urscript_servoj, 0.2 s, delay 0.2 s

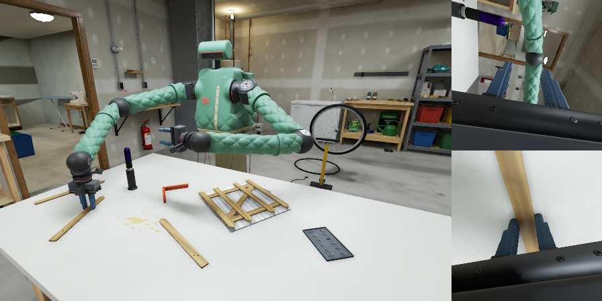R joints 83 16 -106 53 -85 71 11, 1005 -95 14, 0 0 -100, -45 89 0, 26. L joints 51 52 -56 105 -29 46 10, 748 121 300, 0 -100 0, 0 0 100, 46. Torso joints 676. Base. Camera 1441 839 539, -83 -47 -31, -49 87 0
servoj([1.4470, 0.2757, -1.8573, 0.9264, -1.4803, 1.2339, 0.1881]) # right
rq_move(195) # right
servoj([0.8915, 0.9124, -0.9744, 1.8385, -0.4991, 0.7991, 0.1706]) # left
rq_move(149) # left
set_torso([0.676])
set_base([0.000, 0.000, 0.0000])

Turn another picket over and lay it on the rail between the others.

servoj([1.4721, 0.2965, -1.8426, 0.9608, -1.4684, 1.2498, 0.1987]) # right
rq_move(255) # right
servoj([0.9079, 0.8857, -0.9930, 1.8452, -0.5229, 0.7676, 0.1885]) # left
set_base([0.000, 0.000, -0.0001])
